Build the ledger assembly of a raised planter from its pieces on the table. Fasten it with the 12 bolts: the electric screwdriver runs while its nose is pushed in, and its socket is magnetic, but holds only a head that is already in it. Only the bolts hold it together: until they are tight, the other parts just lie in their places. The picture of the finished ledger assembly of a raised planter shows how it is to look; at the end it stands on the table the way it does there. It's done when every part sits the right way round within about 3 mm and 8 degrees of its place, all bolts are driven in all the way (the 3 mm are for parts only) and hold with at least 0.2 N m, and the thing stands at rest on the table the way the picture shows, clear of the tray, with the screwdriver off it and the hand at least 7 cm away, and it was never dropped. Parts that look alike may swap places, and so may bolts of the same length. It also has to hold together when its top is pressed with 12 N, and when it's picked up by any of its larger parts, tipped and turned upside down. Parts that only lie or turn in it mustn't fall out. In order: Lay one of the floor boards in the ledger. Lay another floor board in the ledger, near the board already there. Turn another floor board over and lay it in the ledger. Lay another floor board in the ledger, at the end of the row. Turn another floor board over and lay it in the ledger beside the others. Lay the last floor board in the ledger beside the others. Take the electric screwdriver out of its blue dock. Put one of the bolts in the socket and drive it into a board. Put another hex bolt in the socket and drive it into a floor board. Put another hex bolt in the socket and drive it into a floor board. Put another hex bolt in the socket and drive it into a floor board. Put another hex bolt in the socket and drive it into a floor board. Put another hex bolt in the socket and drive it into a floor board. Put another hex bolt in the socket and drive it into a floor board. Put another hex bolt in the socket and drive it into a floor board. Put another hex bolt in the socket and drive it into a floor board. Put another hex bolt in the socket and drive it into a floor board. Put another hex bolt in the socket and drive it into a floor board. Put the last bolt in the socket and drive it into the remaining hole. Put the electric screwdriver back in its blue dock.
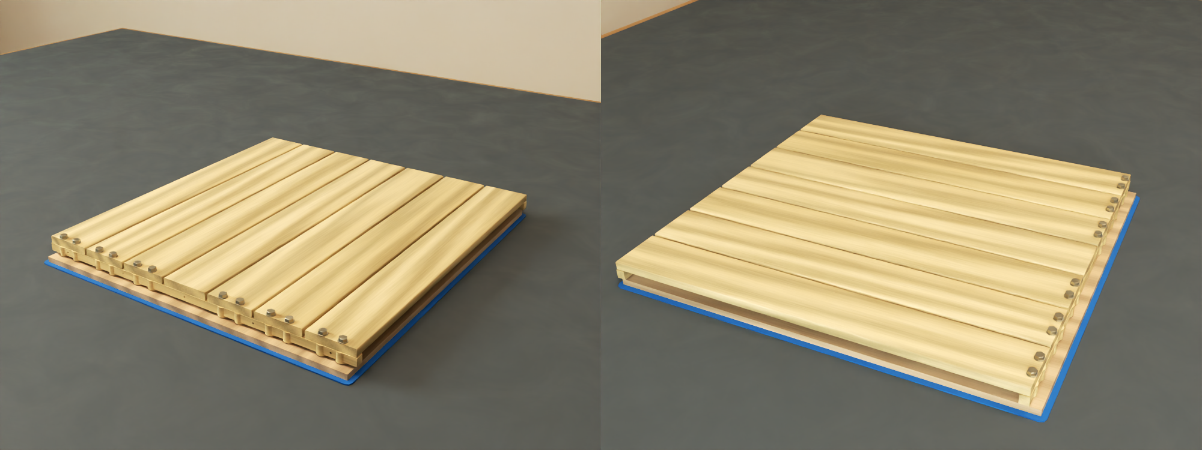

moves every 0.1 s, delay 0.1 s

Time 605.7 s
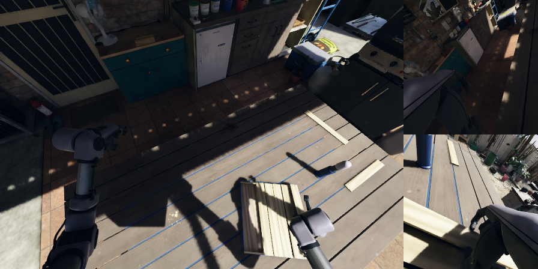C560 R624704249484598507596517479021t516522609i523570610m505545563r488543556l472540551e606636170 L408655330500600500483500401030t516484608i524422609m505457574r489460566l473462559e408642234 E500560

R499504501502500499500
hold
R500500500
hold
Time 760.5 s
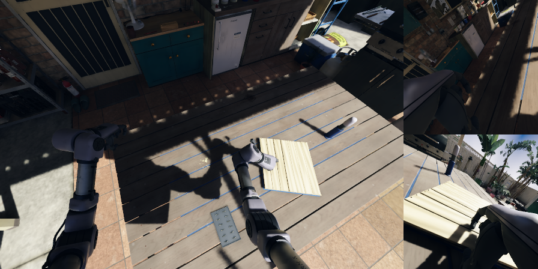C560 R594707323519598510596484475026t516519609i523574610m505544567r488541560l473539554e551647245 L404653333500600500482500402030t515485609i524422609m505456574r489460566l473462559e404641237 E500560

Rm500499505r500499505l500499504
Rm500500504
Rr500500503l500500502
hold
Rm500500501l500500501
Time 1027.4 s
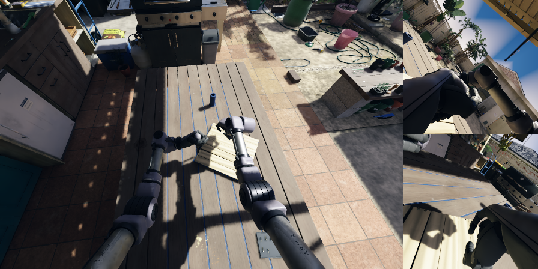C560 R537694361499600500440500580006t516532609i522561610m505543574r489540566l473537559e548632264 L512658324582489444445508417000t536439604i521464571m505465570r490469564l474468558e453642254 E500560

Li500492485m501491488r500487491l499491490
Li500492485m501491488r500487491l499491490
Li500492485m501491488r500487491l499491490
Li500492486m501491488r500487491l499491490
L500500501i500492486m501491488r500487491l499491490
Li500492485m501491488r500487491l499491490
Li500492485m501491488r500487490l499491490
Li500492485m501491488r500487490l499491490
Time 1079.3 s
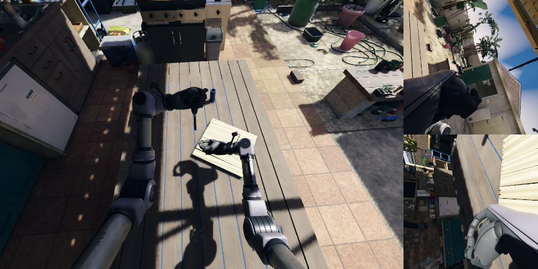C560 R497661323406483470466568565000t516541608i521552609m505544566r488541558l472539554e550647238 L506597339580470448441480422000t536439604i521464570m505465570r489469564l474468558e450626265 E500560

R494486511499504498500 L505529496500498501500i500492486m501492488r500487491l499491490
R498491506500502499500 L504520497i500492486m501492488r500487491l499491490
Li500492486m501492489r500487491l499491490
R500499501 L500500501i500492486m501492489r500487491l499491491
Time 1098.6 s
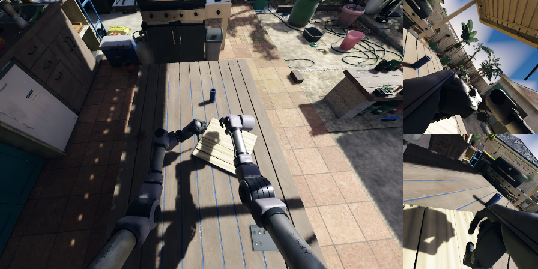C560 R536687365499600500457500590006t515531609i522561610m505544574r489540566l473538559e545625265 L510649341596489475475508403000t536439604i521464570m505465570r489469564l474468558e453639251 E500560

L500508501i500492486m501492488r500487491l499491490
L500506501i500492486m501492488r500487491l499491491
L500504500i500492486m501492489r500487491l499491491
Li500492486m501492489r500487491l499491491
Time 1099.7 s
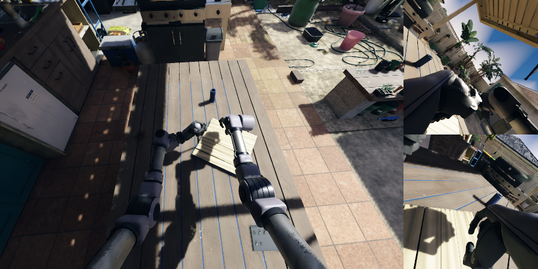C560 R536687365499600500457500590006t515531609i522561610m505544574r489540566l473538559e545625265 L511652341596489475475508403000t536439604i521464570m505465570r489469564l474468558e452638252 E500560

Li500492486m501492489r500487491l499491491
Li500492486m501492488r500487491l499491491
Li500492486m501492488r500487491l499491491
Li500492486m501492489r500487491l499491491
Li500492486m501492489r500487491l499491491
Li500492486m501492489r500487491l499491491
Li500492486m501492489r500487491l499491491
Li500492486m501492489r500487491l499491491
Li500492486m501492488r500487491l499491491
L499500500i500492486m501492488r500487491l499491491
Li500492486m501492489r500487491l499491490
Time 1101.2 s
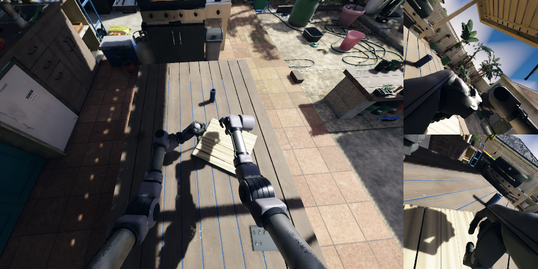C560 R536687365499600500457500590006t515531609i522561610m505544574r489540566l473538559e545625265 L510652341596489475475508403000t536439604i521464570m505465570r489469564l474468558e452638252 E500560

Li500492486m501492489r500487491l499491491
Li500492486m501492488r500487491l499491491
Li500492486m501492488r500487491l499491491
Li500492486m501492489r500487491l499491491
Li500492486m501492489r500487491l499491491
Li500492486m501492489r500487491l499491491
Li500492486m501492489r500487491l499491491
Li500492486m501492488r500487491l499491491
Li500492486m501492488r500487491l499491491
Li500492486m501492489r500487491l499491491
Li500492486m501492489r500487491l499491491
Li500492486m501492489r500487491l499491491
Li500492486m501492489r500487491l499491491
L501499500i500492486m501492488r500487491l499491491
Li500492486m501492488r500487491l499491491
L501499500i500492486m501492489r500487491l499491491
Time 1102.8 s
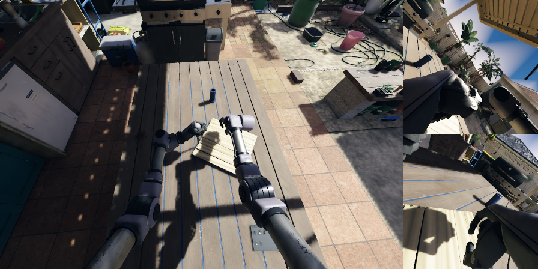C560 R536687365499600500457500590006t515531609i522561610m505544574r489540566l473538559e545625265 L510652341596489475475508403000t536439604i521464570m505465570r489469564l474468558e452638252 E500560

Li500492486m501492489r500487491l499491491
Li500492486m501492489r500487491l499491491
Li500492486m501492488r500487491l499491491
Li500492486m501492488r500487491l499491490
Li500492486m501492489r500487491l499491490
Li500492486m501492489r500487491l499491491
Li500492486m501492489r500487491l499491491
Li500492486m501492489r500487491l499491491
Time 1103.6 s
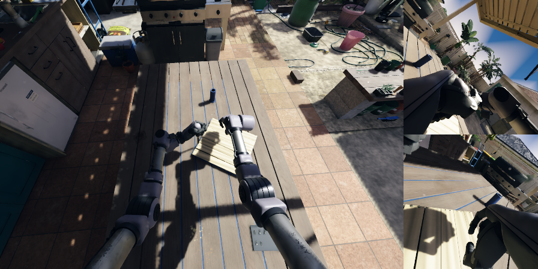C560 R536687365499600500457500590006t515531609i522561610m505544574r489540566l473538559e545625265 L511652341596489475475508403000t536439604i521464570m505465570r489469564l474468558e452638252 E500560

Li500492486m501492489r500487491l499491491
Li500492486m501492489r500487491l499491491
Li500492486m501492488r500487491l499491491
Li500492486m501492488r500487491l499491491
Li500492486m501492489r500487491l499491491
Li500492486m501492489r500487491l499491491
Li500492486m501492489r500487491l499491491
Li500492486m502492489r500487491l499491491
Li500492486m502492488r500487491l499491491
R500502500 L500502500i500492486m502492488r500487491l499491491
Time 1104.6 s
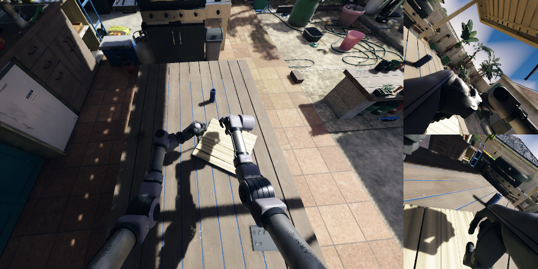C560 R536687365499600500457500590006t515531609i522561610m505544574r489540566l473538559e545625265 L511652341596489475475508403000t536439604i521464570m505465570r489469564l474468558e452638252 E500560

R500505500e500505500 L500505500i500492486m502492489r500487491l499491491e500505501
R500507500e500509500 L500506501i500492486m502492489r500487491l499491491e500508500
R500507500e499509500 L500506501i500492486m502492489r500487491l499491491e500509500
R500505501 L500505500i500492486m502492489r500487491l499491491
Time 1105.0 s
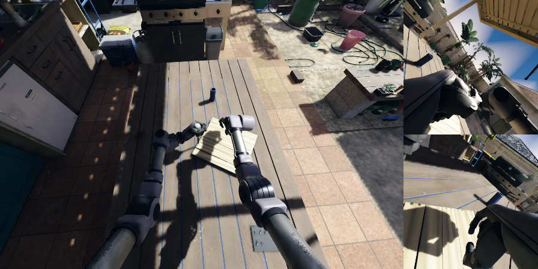C560 R533691367499600500458500591006t515531609i522561610m505544574r489540566l473538559e541629267 L507656343596489473474508404000t536439604i521464570m505465570r489469564l474468558e448642255 E500560

R500499500 L500499500i500492486m502492488r500487491l499491491
L500499500i500492486m502492488r500487491l499491491
Li500492486m502492488r500487491l499491491
R500500501 Li500492486m502492489r500487491l499491491
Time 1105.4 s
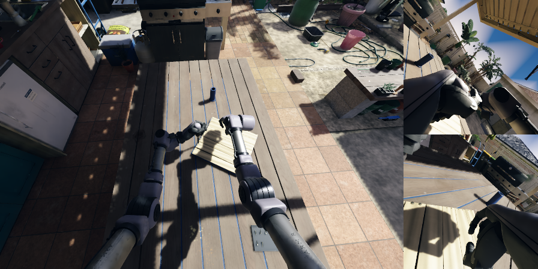C560 R533690367499600500458500591006t515531609i522561610m505544574r489540566l473538559e541629267 L508654343596490473474508404000t536439604i521464570m505465570r489469564l474468558e448641255 E500560

Li500492486m502492489r500487491l499491491
Li500492486m502492489r500487491l499491491
Li500492486m502492488r500487491l499491491
Li500492486m502492488r500487491l499491490
Li500492486m502492489r500487491l499491490
Li500492486m502492489r500487491l499491491
Li500492486m502492489r500487491l499491491
L500500500i500492486m502492489r500487491l499491491
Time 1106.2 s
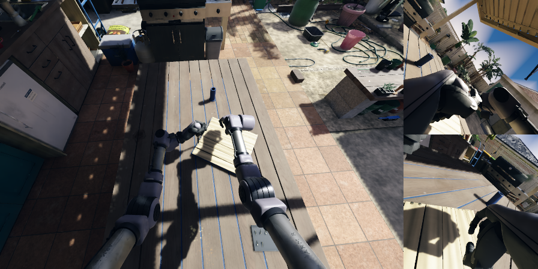C560 R533690367499600500458500591006t515531609i522561610m505544574r489540566l473538559e541629267 L508654343596489473474508404000t536439604i521464570m505465570r489469564l474468558e448641255 E500560

L500503500i500492486m502492488r500487491l499491491
L500505499i500492486m502492488r500487491l499491491
L500507499i500492486m502492489r500487491l499491491
L500506498i500492486m502492489r500487491l499491491
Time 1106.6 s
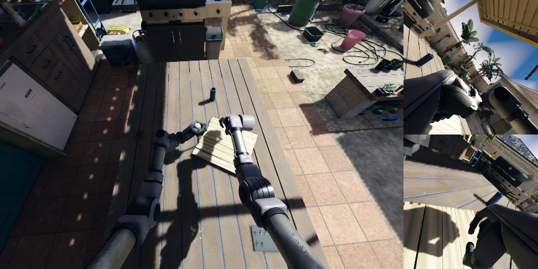C560 R533690367499600500458500591006t515531609i522561610m505544574r489540566l473538559e541629267 L508655343596490473474508404000t536439604i521464570m505465570r489469564l474468558e448641255 E500560

Li500492486m502492489r500487491l499491491
L499505498i500492486m502492488r500487491l499491491
Li500492486m502492488r500487491l499491491
Li500492486m502492488r500487491l499491491
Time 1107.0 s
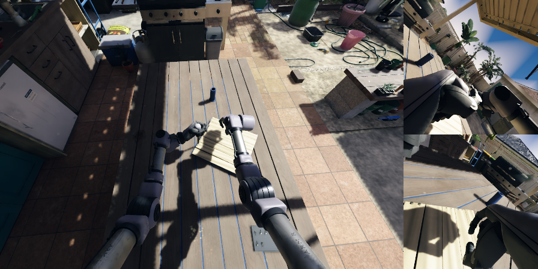C560 R533690367499600500458500591006t515531609i522561610m505544574r489540566l473538559e541629267 L508656343596490473474508404000t536439604i521464570m505465570r489469564l474468558e448641255 E500560

Li500492486m502492489r500487491l499491491
Li500492486m502492489r500487491l499491491
Li500492486m502492489r500487491l499491491
Li500492486m502492488r500487491l499491491
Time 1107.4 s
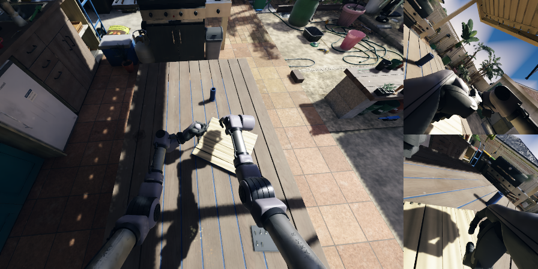C560 R533690367499600500458500591006t515531609i522561610m505544574r489540566l473538559e541629267 L508656343596490473474508404000t536439604i521464570m505465570r489469564l474468558e448641255 E500560

Li500492486m502492488r500487491l499491491
Li500492486m502492488r500487491l499491491
Li500492486m502492489r500487491l499491491
Li500492486m502492489r500487491l499491491
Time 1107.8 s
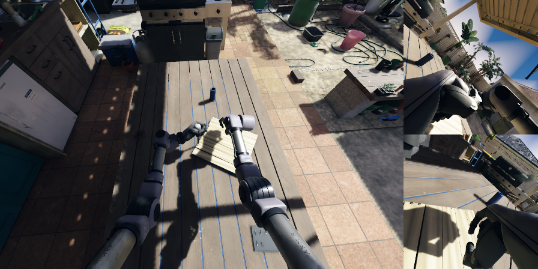C560 R533690367499600500458500591006t515531609i522561610m505544574r489540566l473538559e541629267 L508656343596490473474508404000t536439604i521464570m505465570r489469564l474468558e448641255 E500560

Li500492486m502492489r500487491l499491491
L499505499i500492486m502492488r500487491l499491491
Li500492486m502492488r500487491l499491491
Li500492486m502492488r500487491l499491491
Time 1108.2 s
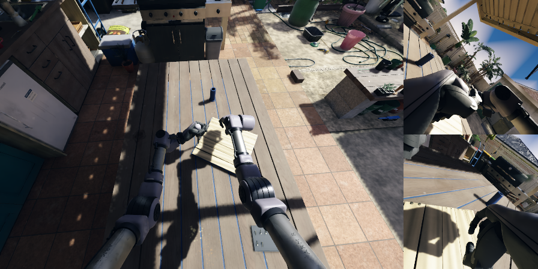C560 R533690367499600500458500591006t515531609i522561610m505544574r489540566l473538559e541629267 L508656343596490473474508404000t536439604i521464570m505465570r489469564l474468558e448641255 E500560

Li500492486m502492489r500487491l499491491
Li500492486m502492489r500487491l499491491
Li500492486m502492489r500487491l499491491
Li500492486m502492488r500487491l499491491
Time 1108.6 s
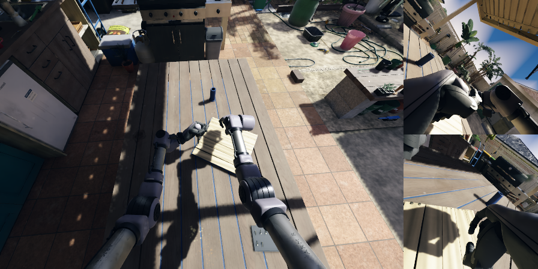C560 R533690367499600500458500591006t515531609i522561610m505544574r489540566l473538559e541629267 L508656343596490474474508404000t536439604i521464570m505465570r489469564l474468558e448641255 E500560

Li500492486m502492488r500487491l499491491
Li500492486m502492488r500487491l499491491
Li500492486m502492489r500487491l499491491
L499504499i500492486m502492489r500487491l499491491
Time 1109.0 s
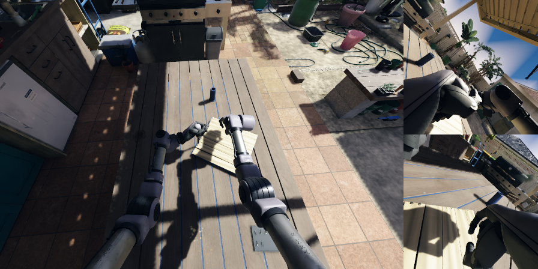C560 R533690367499600500458500591006t515531609i522561610m505544574r489540566l473538559e541629267 L508656343596490474474508404000t536439604i521464570m505465570r489469564l474468558e448641255 E500560

Li500492486m502492489r500487491l499491491
Li500492486m502492488r500487491l499491490
L499504498i500492486m502492488r500487491l499491490
Li500492486m502492488r500487491l499491491
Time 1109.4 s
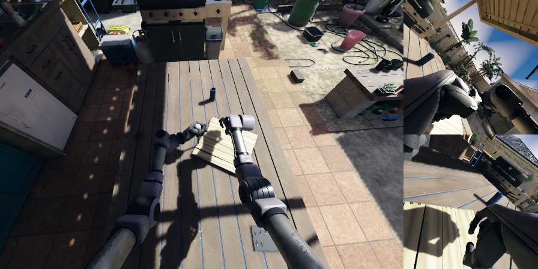C560 R533690367499600500458500591006t515531609i522561610m505544574r489540566l473538559e541629267 L508656343596490474474508404000t536439604i521464570m505465570r489469564l474468558e448641255 E500560

Li500492486m502492489r500487491l499491491
Li500492486m502492489r500487491l499491491
L498504499i500492486m502492489r500487491l499491491
Li500492486m502492488r500487491l499491491
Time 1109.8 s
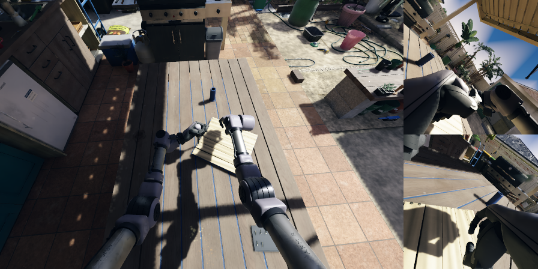C560 R533690367499600500458500591006t515531609i522561610m505544574r489540566l473538559e541629267 L508657343596490473474508404000t536439604i521464570m505465570r489469564l474468558e448641255 E500560

L499504499i500492486m502492488r500487491l499491491
Li500492486m502492488r500487491l499491491
Li500492486m502492489r500487491l499491491
Li500492486m502492489r500487491l499491491
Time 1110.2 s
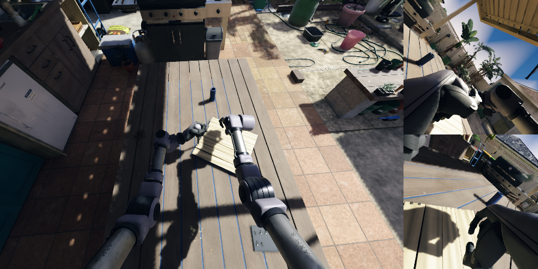C560 R533690367499600500458500591006t515531609i522561610m505544574r489540566l473538559e541629267 L508657343596490473474508404000t536439604i521464570m505465570r489469564l474468558e448641255 E500560

L499504499i500492486m502492489r500487491l499491491
Li500492486m502492488r500487491l499492490
Li500492486m502492488r500487491l499492490
Li500492486m502492488r500487491l499492490
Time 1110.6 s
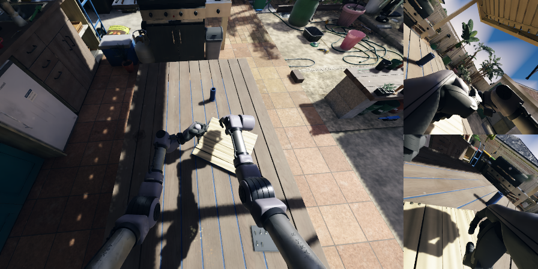C560 R533690367499600500458500591006t515531609i522561610m505544574r489540566l473538559e541629267 L508657343596491474474508404000t536439604i521464571m505465570r489469564l474468558e448641255 E500560

Li500492486m502492488r500487491l499491490
Li500492486m502492488r500487491l499491490
Li500492486m502492488r500487491l499491490
Li500492486m502492488r500487491l499491490
Li500492486m502492488r500487491l499491490
Li500492486m502492488r500487491l499491491
Li500492486m502492488r500487491l499491491
Li500492486m502492488r500487491l499491490
Li500492486m502492488r500487491l499491490
Li500492486m502492488r500487491l499491490
Li500492486m502492488r500487491l499491490
Li500492486m502492488r500487491l499491491
Li500492485m502492488r500487491l499491491
Li500492485m502492488r500487491l499491491
Li500492485m502492488r500487491l499491490
Li500492485m502492488r500487491l499491490
Li500492485m502492488r500487491l499491490
Li500492485m502492488r500487490l499491491
Li500492485m502492488r500487490l499491491
Li500492485m502492488r500487491l499491491
Li500492485m502492488r500487491l499491491
Li500492485m502492488r500487491l499491491
Li500492485m502492488r500487491l499491490
Li500492485m502492488r500487491l499491490
Li500492485m502492488r500487491l499491491
Li500492485m502492488r500487491l499491491
Li500492485m502492488r500487491l499491491
Li500492485m502492488r500487491l499491491
Li500492485m502492488r500487491l499491491
R500499499 Li500492485m502492488r500487491l499491491
R502487497500501500500 L498499499i500492485m502492488r500487491l499491491
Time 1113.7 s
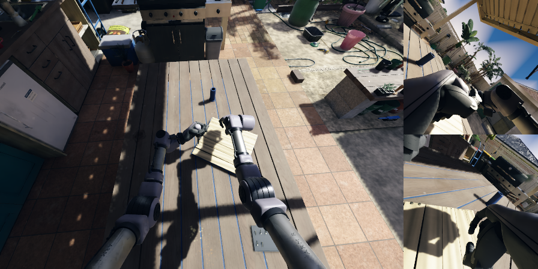C560 R533690367499600500458500591006t515531609i522561610m505544574r489540566l473538559e541629267 L508657343596491474474508404000t536439604i521464570m505465570r489469564l474468558e448641255 E500560

R505475492500503500500 L498493500i500492485m502492488r500487491l499491491
R513477479499508501500 L497484499i500492485m502492488r500487491l499491490
R520487466498512501500 L494473497i500492486m502492488r500487491l499492490
R526495458498515501500 L486472488500502500500i500492486m502492488r500487491l499492490
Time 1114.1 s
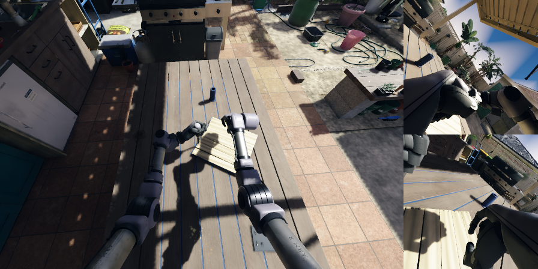C560 R536682363498600500463499593006t515531609i522561610m505544574r489540566l473538559e540635261 L507653343596490473474508404000t536439604i521464570m505465570r489469564l474468558e448642254 E500560

R527500457498515501500 L477473480500503500500i500492486m502492488r500487491l499491491
R526500459498515501500 L470474477500503500500i500492485m502492488r500487491l499491491
R525499459498515501500 L467476476500503500500i500492486m502492488r500487491l499491491
R524499459498515501500 L466477476500503499500i500492486m502492488r500487491l499491491
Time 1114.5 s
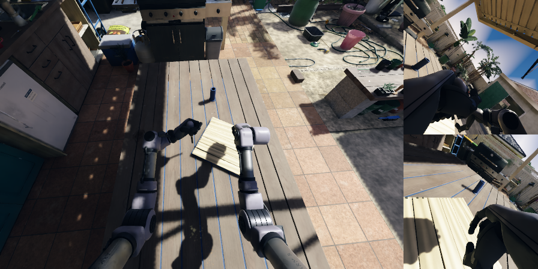C560 R547680344496600499485501599006t515531609i522561610m505544574r489540566l473538559e542647244 L498641336595490470471507405000t536439604i521464570m505465570r489469564l474468558e443648245 E500560

R523500459497515501500 L466477475500504499500i500492486m502492488r500487491l499491491
R523501458497516500500 L469479478500504500500i500492486m502492488r500487491l499491491
R523501458498515500500 L475482483500503500500i500492486m502492488r500487491l499491491
R524500455498515500500 L485489490i500492486m502492488r500487491l499491491
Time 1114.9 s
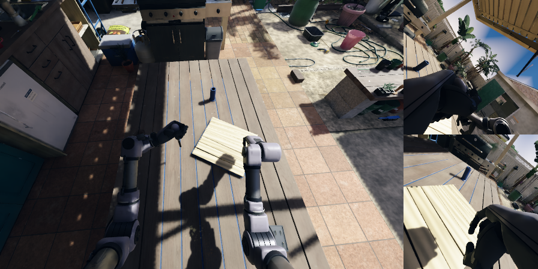C560 R559680324494600497512504599006t515531609i522561610m505544574r489540566l473538559e546655223 L482630324593490466466507406000t536439604i521464570m505465569r489469564l474468558e426651236 E500560

R525500454498516499500 L495496497501501499500i500492486m502492488r500487491l499491491
R524499456499515499500 Li500492486m502492488r500487491l499491491
R522499457499515499500 Li500492486m502492488r500487491l499491491
R522500455498515499500 Li500492486m502492488r500487491l499491491
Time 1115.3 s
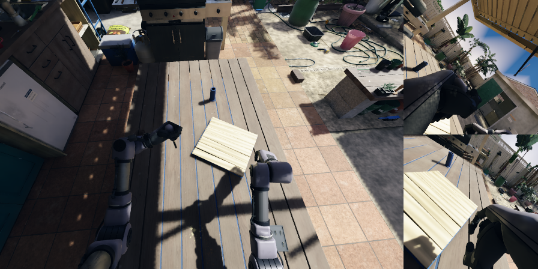C560 R568679307494600497531505595006t515531609i522561610m505544574r489540566l473538559e549658210 L479628322593489465465507406000t536439604i521464570m505465569r489469564l474468558e424650235 E500560

R521501456498515499500 Li500492486m502492488r500487491l499491491
R522500456499515499500 L501500500i500492486m502492488r500487491l499491491
R522499455500515498500 Li500492486m502492488r500487491l499491491
R522500455500514498500 Li500492486m502492488r500487491l499491491
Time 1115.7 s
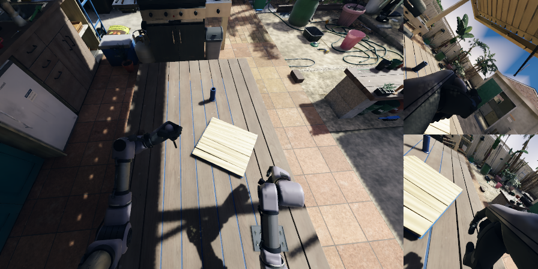C560 R577679287494600497553505585006t515531609i522561610m505544574r489540566l473538559e555657192 L479629322593489465465508407000t536439604i521464570m505465569r489469564l474468558e424650235 E500560

R520501457500514499500 Li500492486m502492488r500487491l499491491
R520501458500515498500 Li500492486m502492488r500487491l499491491
R520501457500515498500 Li500492486m502492488r500487491l499491491
R520501456500515498500 Li500492486m502492488r500487491l499491491
